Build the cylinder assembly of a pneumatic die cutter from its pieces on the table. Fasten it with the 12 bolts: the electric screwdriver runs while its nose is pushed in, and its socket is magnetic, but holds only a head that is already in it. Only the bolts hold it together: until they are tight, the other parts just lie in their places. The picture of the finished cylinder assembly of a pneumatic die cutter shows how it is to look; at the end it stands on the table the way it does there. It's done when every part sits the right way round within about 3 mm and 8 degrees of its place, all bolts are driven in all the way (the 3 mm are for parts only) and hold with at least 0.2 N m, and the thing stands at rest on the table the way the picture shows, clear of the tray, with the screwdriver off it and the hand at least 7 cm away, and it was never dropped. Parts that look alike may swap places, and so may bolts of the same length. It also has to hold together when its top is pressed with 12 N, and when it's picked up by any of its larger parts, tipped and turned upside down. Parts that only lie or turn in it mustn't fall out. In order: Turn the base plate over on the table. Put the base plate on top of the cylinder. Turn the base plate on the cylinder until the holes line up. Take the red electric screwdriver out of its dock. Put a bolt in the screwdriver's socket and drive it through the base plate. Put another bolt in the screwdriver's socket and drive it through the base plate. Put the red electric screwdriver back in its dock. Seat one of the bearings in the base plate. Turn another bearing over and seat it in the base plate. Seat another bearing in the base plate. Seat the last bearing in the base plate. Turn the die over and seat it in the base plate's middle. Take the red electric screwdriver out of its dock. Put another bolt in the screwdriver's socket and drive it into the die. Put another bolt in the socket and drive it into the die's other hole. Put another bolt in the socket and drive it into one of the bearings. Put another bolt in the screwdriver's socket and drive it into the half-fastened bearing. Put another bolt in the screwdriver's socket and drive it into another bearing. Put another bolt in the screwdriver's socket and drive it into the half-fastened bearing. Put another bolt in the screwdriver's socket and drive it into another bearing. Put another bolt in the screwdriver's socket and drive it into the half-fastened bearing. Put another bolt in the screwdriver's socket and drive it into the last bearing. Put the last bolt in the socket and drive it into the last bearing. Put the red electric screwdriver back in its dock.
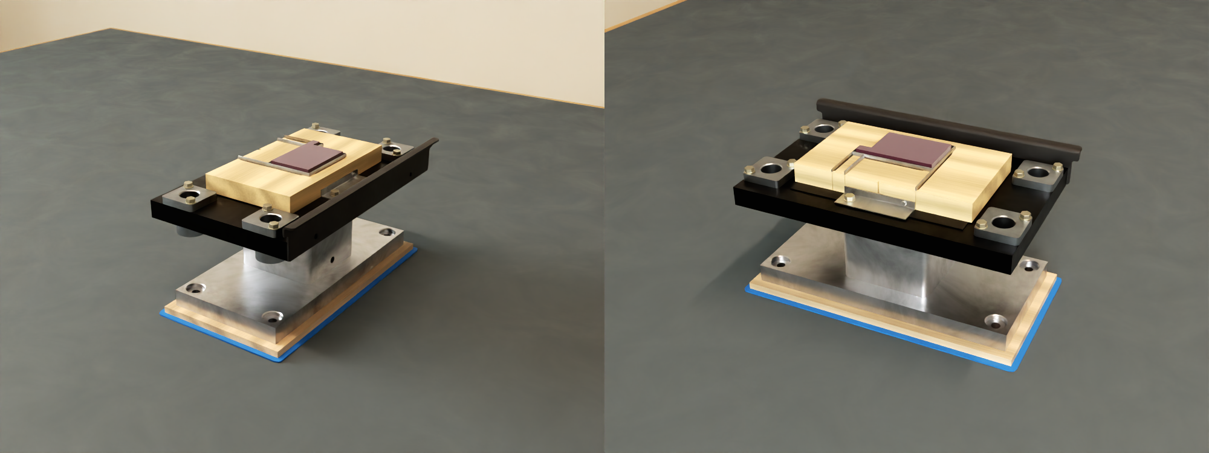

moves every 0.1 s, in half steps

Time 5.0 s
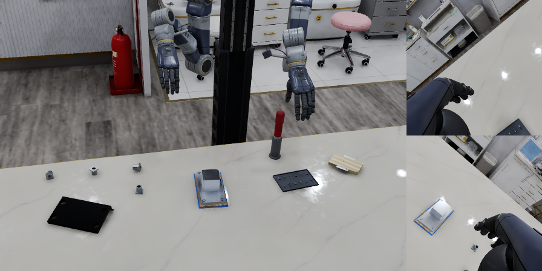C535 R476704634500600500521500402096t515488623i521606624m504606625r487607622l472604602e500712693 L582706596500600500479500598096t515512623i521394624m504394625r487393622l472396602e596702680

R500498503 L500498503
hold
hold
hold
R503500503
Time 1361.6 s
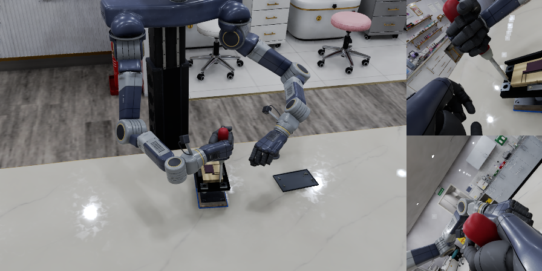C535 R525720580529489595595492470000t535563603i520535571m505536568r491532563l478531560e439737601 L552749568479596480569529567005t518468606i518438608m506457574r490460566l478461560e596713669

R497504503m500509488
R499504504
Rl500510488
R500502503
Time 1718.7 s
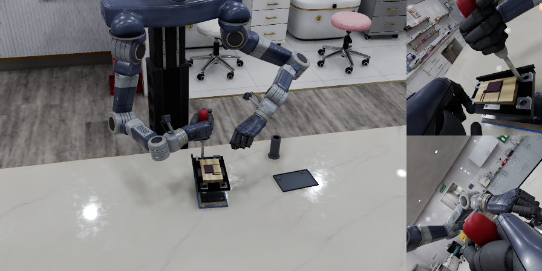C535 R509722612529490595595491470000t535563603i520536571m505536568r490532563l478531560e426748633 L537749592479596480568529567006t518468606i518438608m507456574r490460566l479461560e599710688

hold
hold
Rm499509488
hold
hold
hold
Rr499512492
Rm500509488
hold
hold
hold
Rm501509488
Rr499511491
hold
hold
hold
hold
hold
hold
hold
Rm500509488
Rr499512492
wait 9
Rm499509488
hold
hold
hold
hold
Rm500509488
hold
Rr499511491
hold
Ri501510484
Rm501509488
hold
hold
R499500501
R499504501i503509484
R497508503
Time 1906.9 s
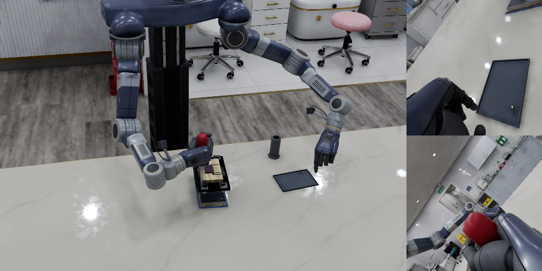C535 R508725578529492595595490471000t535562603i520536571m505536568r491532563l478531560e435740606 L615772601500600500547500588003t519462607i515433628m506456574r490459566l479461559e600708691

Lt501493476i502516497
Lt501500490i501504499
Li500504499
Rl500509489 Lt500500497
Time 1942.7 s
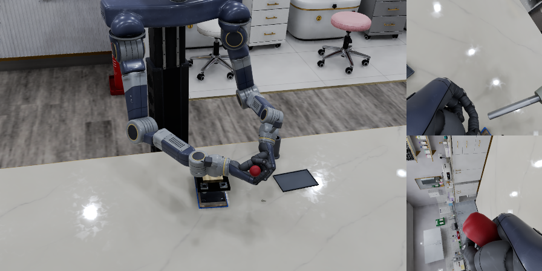C535 R558723542585452522549555433000t535562603i520536571m505536568r491532563l478531560e449739607 L548762571425539446435439545000t517458606i519450608m506456566r490458559l479460553e553747686

Rl500511488
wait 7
Rr499512492
hold
Rm501509488
hold
hold
hold
hold
Rm500509488
hold
hold
hold
hold
Rm499509488
hold
hold
Rr499511491
Ri503510484
hold
hold
Rm500509488
hold
hold
hold
hold
Rl499510488
hold
hold
hold
hold
Rr499512492
hold
hold
hold
R499496499m501509488
R496492496
R493484493500498503500l500511488
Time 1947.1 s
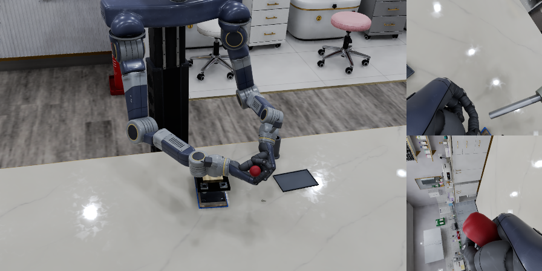C535 R558723542585452522549555433000t535562603i520536571m506536568r491533563l478531560e449739606 L548762571425539446435439545000t517458606i519450608m506456566r490458559l479460553e553747686

R487476493499496504500e489488477
R476464499491488508500m500509488
R463458508486480514500
R450456521482474521500
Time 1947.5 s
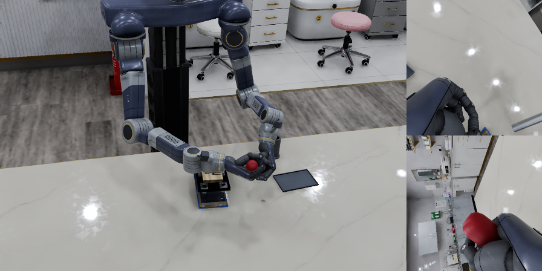C535 R554716542585458532552555434000t535562603i520536571m506536568r491533563l478531560e444736601 L548762571425539446435439545000t517458606i519450608m506456566r490458559l479460553e553747686

R441454534477468525500
R432454542476464524500
R428454549476462521500e456472465
R425460552476466513500m499509488
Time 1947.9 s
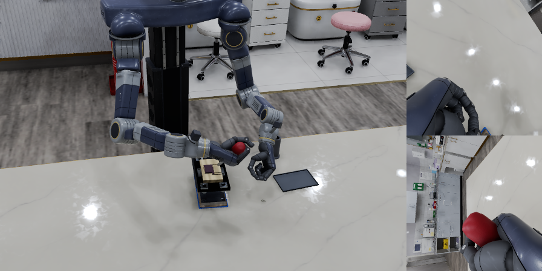C535 R539708551579480558558553439000t535562603i520536571m506536568r491533563l478531560e434732594 L548762571425539446435439545000t517458606i519450608m506456566r490458559l479460553e553747686

R424468554477472503500
R422480558482476490500
R422488561484478482500r498511491
R423492559484478479500
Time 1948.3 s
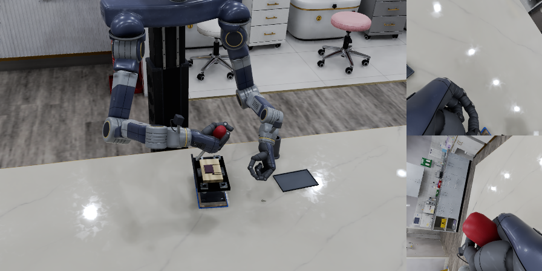C535 R522704563567485573571542443000t535562603i520536571m505536568r491532563l478531560e428735599 L548762571425539446435439545000t517458606i519450608m506456566r490458559l479460553e553747686

R422492558484478479500e479524541
R422492558484480479500
R422492558483478477500
R422488561484478476500
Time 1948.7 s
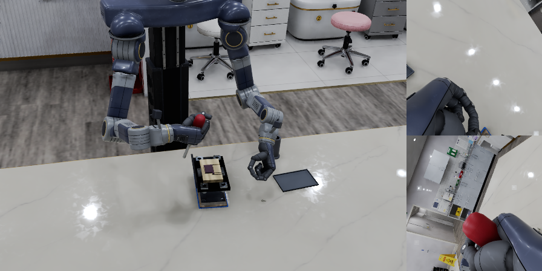C535 R505703576554485583584524450000t535562603i520536571m505536568r490532563l478531560e424741609 L548762571425539446435439545000t517458606i519450608m506456566r490458559l479460553e553747686

R421488562486480477500m500509488
R422488563484480479500
R423488562483478477500
R432490554484480479500
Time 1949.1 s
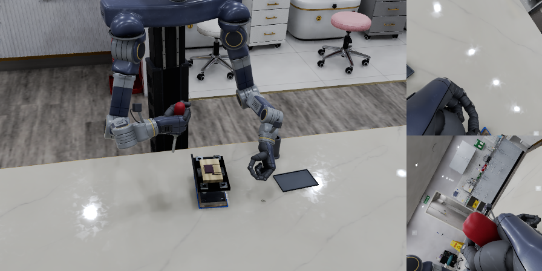C535 R488701589539487591592505461000t535562603i520536571m505536568r490532563l478531560e424744618 L548762571425539446435439545000t517458606i519450608m506456566r490458559l479460553e553747686

R443492545487484482500
R459494535492488486500r499512492
R472494525493490490500
R486496514e493500501
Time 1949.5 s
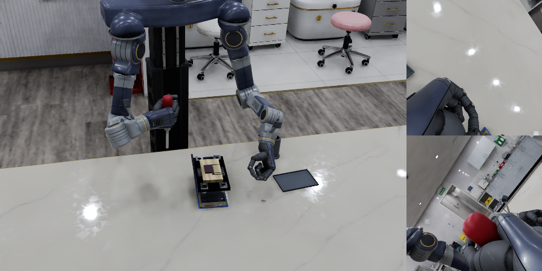C535 R478700597530489595595493469000t535562603i520536571m505536568r491532563l478531560e424746623 L548762571425539446435439545000t517458606i519450608m506456566r490458559l479460553e553747686

Rm501509488l499510489
R500498503499498499500
hold
hold
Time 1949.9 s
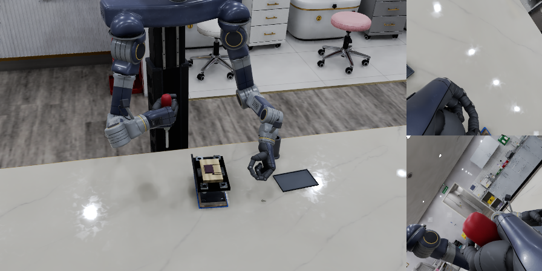C535 R478700597528489595595492471000t535562603i520536571m506536568r491533563l478531560e423746623 L548762571425539446435439545000t517458606i519450608m506456566r490458559l479460553e553747686

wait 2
R499498501497500500500i502510485m500509488
L499498504501500499500t502491494i502508494r500500501l500500501
L499500507503504492500t502496497i501503497m500500502r500500502l500500502
L499500510506508483500t501503499i500495499m500500505r500500504l500501504
